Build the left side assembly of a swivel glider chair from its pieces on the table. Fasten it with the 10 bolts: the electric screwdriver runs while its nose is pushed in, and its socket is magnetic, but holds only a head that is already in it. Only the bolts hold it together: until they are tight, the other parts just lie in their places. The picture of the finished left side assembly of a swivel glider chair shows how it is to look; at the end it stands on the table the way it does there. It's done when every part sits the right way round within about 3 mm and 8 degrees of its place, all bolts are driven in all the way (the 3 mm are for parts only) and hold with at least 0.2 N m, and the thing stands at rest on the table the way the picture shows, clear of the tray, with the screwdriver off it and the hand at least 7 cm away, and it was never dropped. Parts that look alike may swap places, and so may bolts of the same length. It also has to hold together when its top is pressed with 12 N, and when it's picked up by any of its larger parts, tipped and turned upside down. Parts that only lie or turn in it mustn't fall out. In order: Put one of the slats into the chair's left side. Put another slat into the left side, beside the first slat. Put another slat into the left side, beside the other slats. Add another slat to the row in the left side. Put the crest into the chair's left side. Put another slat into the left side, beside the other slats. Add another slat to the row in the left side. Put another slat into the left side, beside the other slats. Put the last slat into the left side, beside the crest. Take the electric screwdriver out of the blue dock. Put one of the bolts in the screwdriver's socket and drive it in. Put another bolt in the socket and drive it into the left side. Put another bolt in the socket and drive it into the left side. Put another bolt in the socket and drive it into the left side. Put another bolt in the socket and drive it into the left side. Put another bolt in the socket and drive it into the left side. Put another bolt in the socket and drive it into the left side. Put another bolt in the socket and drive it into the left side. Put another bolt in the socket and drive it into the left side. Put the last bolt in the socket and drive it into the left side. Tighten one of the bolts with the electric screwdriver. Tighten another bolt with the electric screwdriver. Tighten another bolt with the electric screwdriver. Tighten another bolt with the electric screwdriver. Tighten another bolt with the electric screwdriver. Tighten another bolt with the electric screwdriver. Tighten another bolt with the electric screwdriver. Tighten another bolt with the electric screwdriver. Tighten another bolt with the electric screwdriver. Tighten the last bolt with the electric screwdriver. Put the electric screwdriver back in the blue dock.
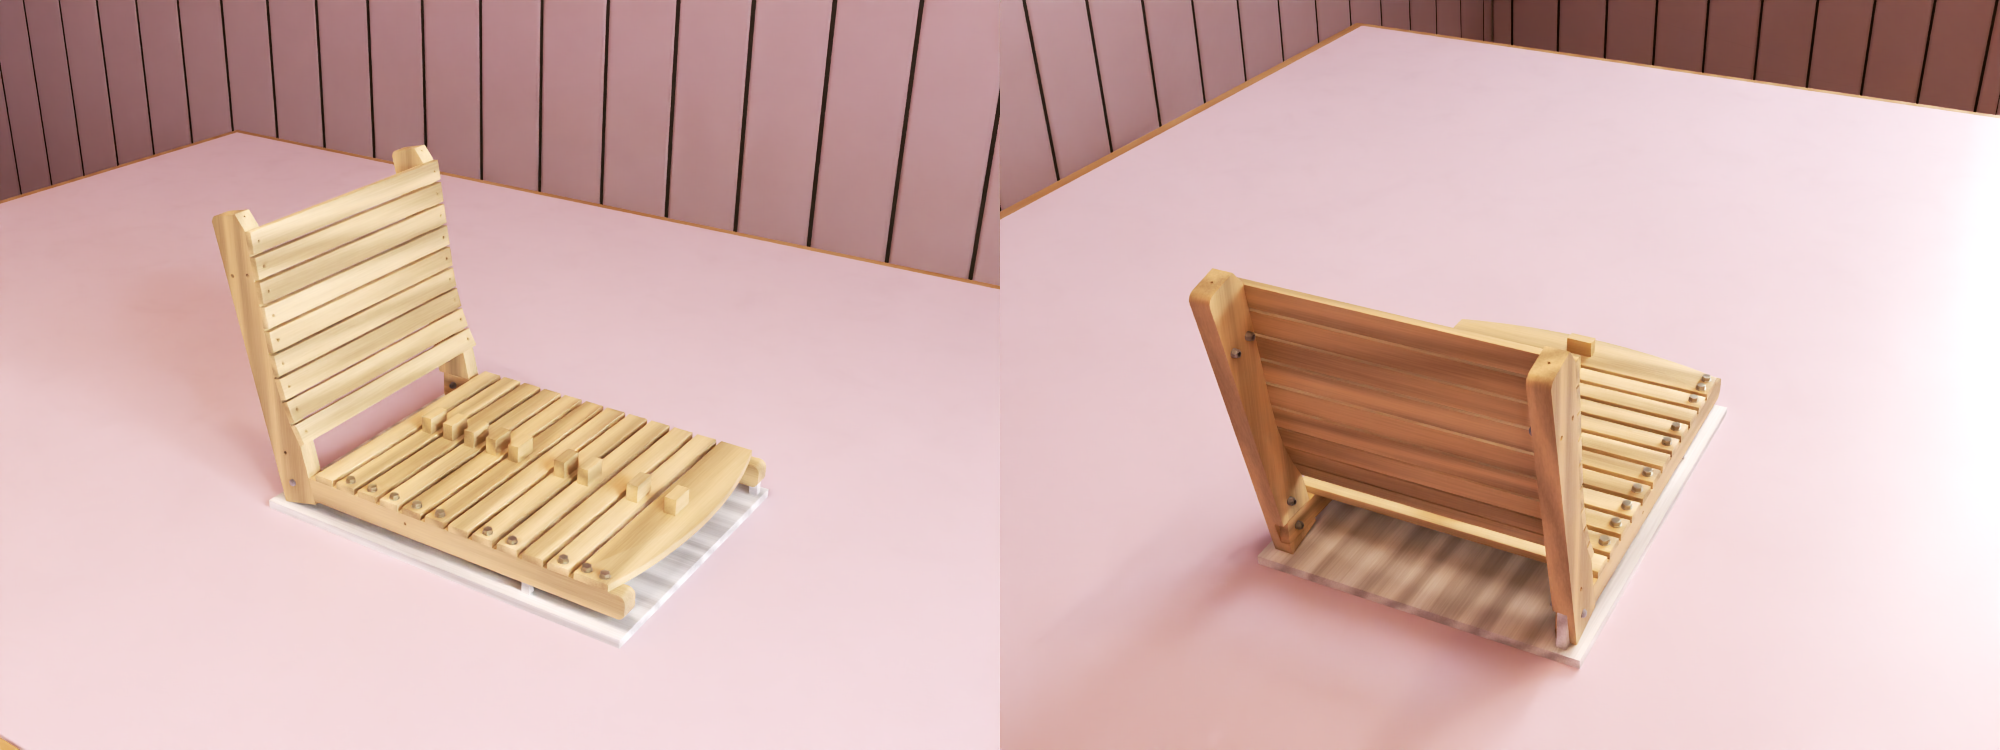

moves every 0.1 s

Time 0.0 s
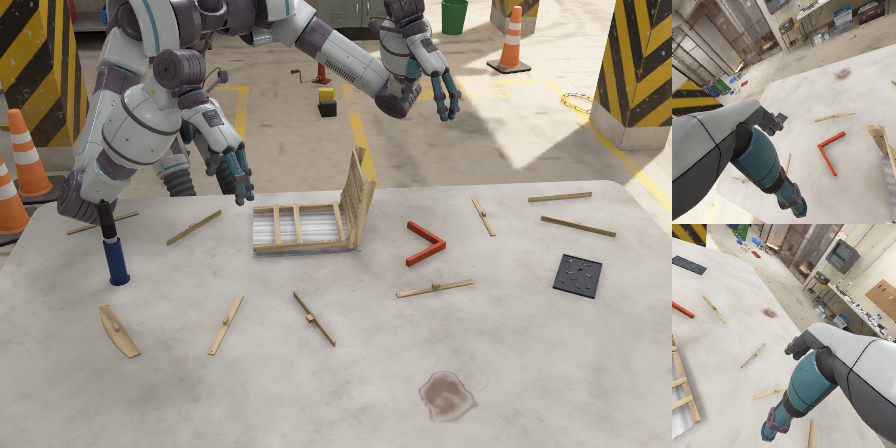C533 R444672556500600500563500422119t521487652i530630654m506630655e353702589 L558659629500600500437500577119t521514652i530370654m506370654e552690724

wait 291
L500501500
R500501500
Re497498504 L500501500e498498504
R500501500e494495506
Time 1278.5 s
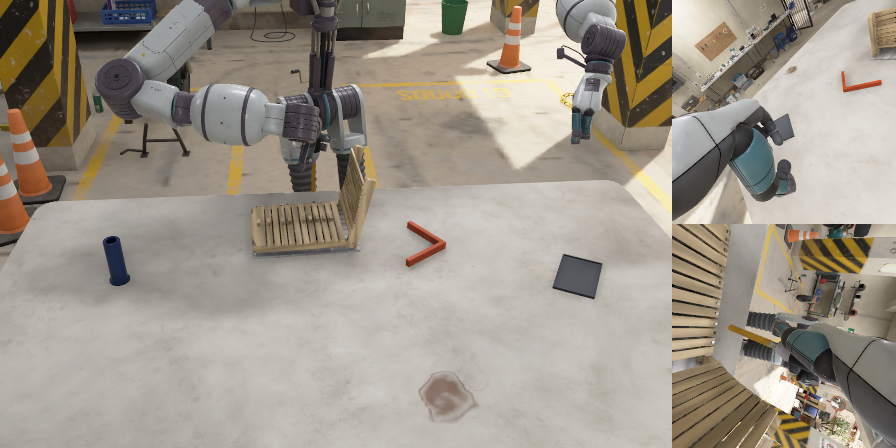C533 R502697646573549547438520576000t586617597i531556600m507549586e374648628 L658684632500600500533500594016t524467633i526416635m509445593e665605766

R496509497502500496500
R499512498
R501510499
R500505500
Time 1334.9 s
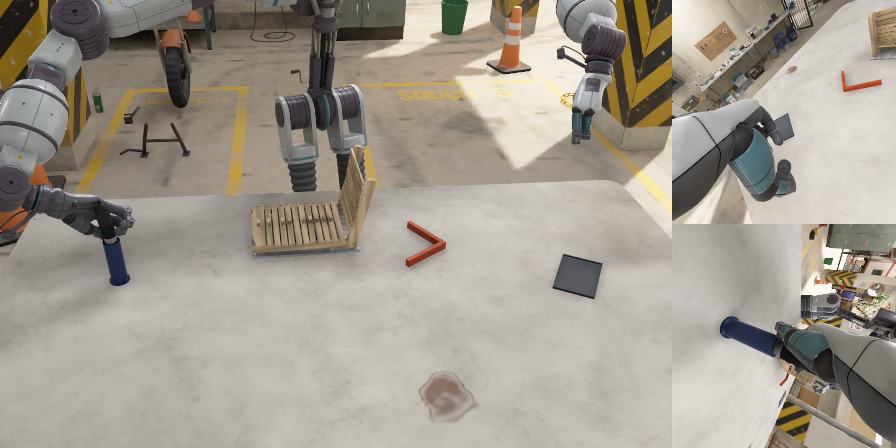C533 R382707553582545466527522594000t577619600i533588623m507587628e351614639 L659685632500600500533500594016t524467633i526416635m509445593e665606766

R488502497t506498499i500500502m500504503
R489502500t505499498i500511505m500515508
R488502504i501513505m500513506
R484502509i502514505
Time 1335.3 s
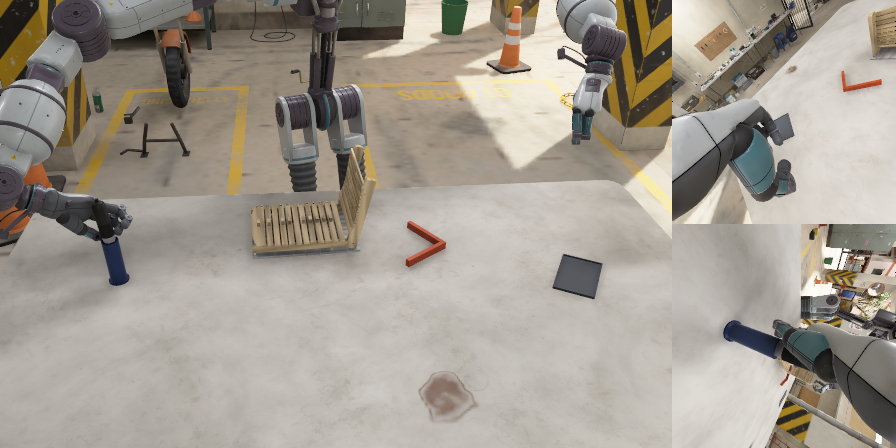C533 R378707553582546465528522594000t583618599i532603631m507603637e352615638 L659685632500600500533500594016t524467633i526416635m509445593e665606766

R479501514499499500500i502509502
R473499514i502502500
R470499513i500497499
R469500512i499494498
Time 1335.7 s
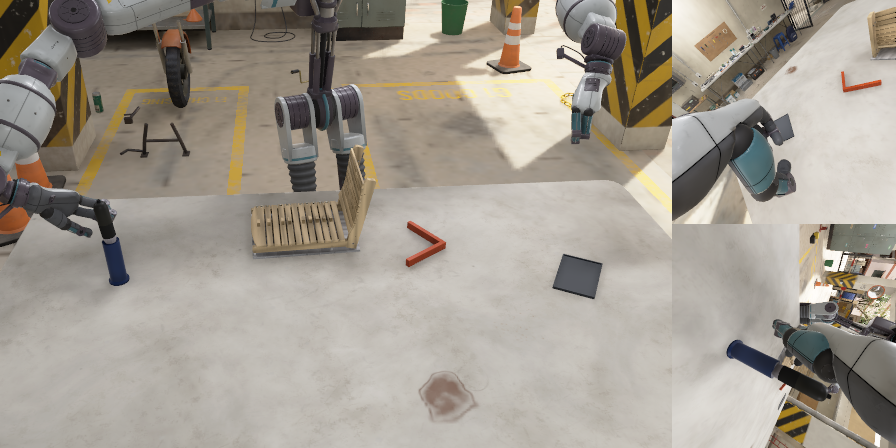C533 R366707559582545465527522594000t583618598i534606631m507605637e350613640 L658684632500600500533500594016t524467633i526416635m509445593e665606766

R469501511i499494498
R470501511
R472499513
R473498517
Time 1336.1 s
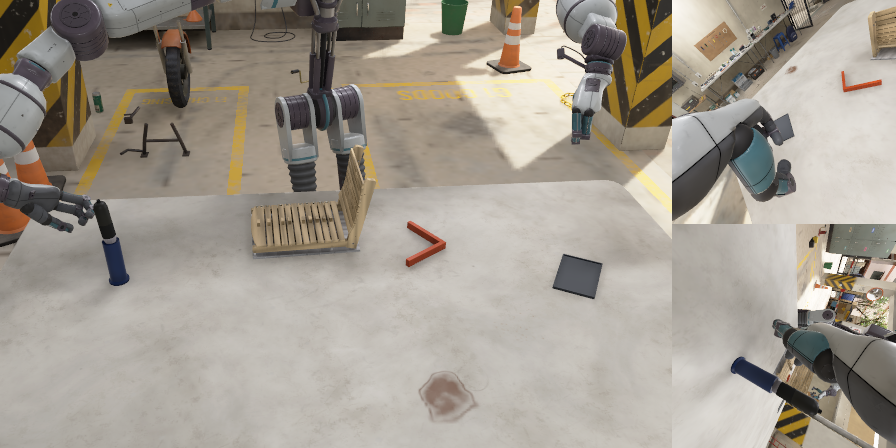C533 R354707564582545466527522594000t583618598i533601630m507605637e351615640 L659685632500600500533500594016t524467633i526416635m509445593e665606766

R472498521
R474498523
R478498522
R482498519
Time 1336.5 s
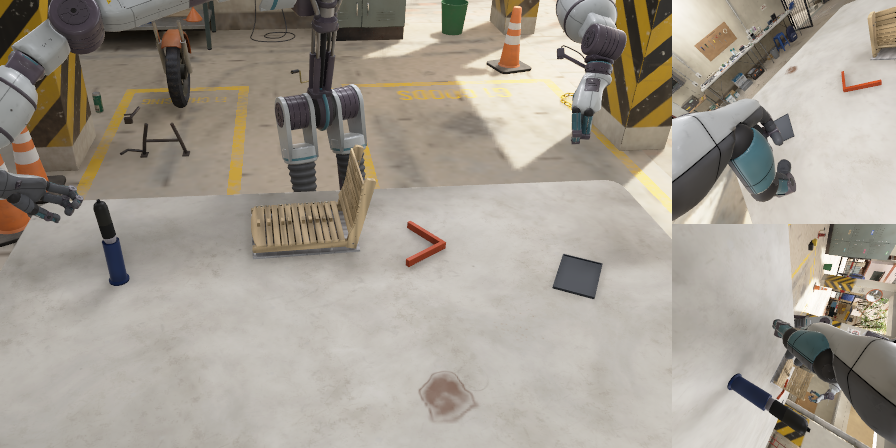C533 R342706575582545465527522594000t583618598i533601630m507605637e349612642 L659684632500600500533500594016t524467633i526416635m509445593e665606766

R487499516
R492499510
hold
hold
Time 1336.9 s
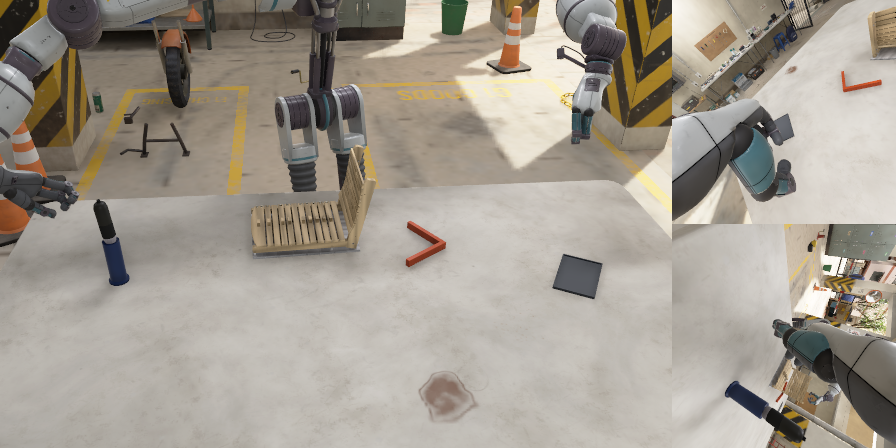C533 R340705578582545466527522594000t583618598i533601630m507605637e348610643 L659684632500600500533500594016t524467633i526416635m509445593e665606766

hold
hold
hold
hold
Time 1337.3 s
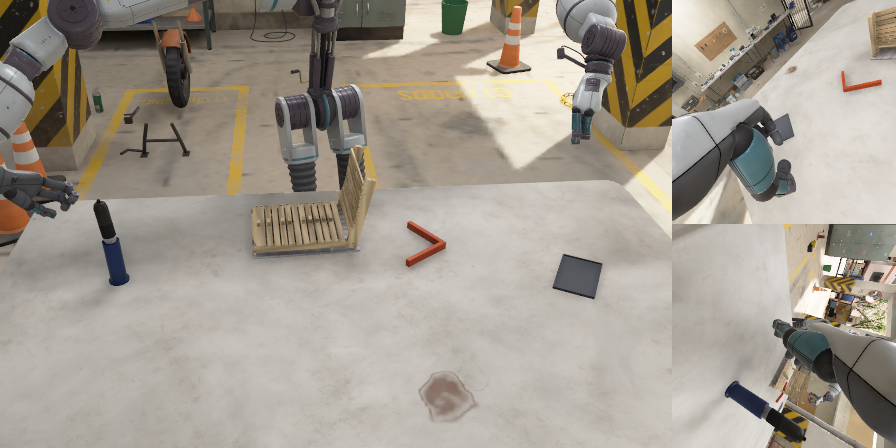C533 R340705578582545466527522594000t583618598i533601630m507605637e348610643 L659684632500600500533500594016t524467633i526416635m509445593e665606766

hold
hold
hold
hold
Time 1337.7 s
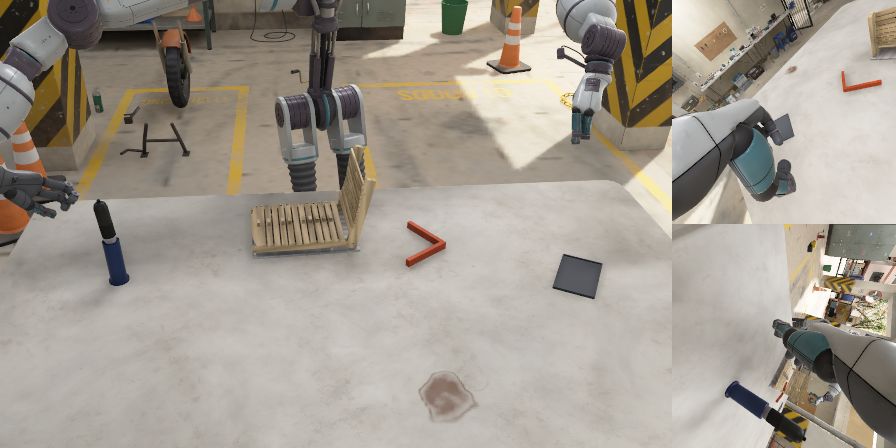C533 R340705578582545466527522594000t583618598i533601630m507605637e348610643 L659684632500600500533500594016t524467633i526416635m509445593e665606766

done
